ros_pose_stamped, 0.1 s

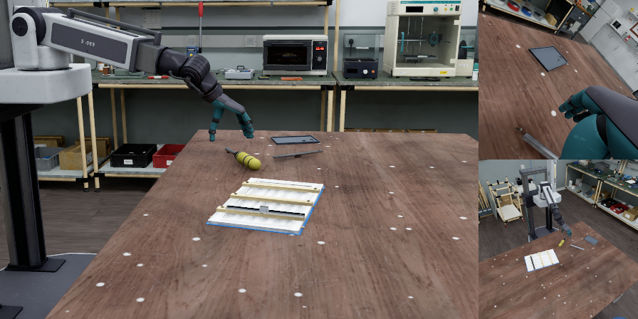R 632 -61 826, 0 0 -100, 87 49 0, 93, tips 15 -10 122, 21 102 119, 4 102 123, -13 105 120, -28 99 100. Base. Camera 789 -1597 1165, -8 96 -26, 100 8 0
pose: {position: {x: 0.6325, y: -0.0613, z: 0.8258}, orientation: {x: 0.506, y: 0.863, z: 0.002, w: 0.000}}
gripper: {position: 0.0931}
thumb: {thumb_x: 0.0154, thumb_y: -0.0098, thumb_z: 0.1222}
index: {index_x: 0.0210, index_y: 0.1022, index_z: 0.1194}
middle: {middle_x: 0.0042, middle_y: 0.1022, middle_z: 0.1230}
ring: {ring_x: -0.0126, ring_y: 0.1050, ring_z: 0.1197}
little: {little_x: -0.0281, little_y: 0.0990, little_z: 0.0997}
base: {forward: 0.0000, left: 0.0000, turn_left: 0.000}

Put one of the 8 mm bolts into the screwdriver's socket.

pose: {position: {x: 0.6384, y: -0.0703, z: 0.8261}, orientation: {x: 0.506, y: 0.863, z: 0.002, w: 0.000}}
gripper: {position: 0.0812}
thumb: {thumb_x: 0.0150, thumb_y: -0.0005, thumb_z: 0.1222}
index: {index_x: 0.0210, index_y: 0.0946, index_z: 0.1219}
middle: {middle_x: 0.0042, middle_y: 0.0911, middle_z: 0.1231}
ring: {ring_x: -0.0126, ring_y: 0.0962, ring_z: 0.1198}
little: {little_x: -0.0281, little_y: 0.0943, little_z: 0.1023}
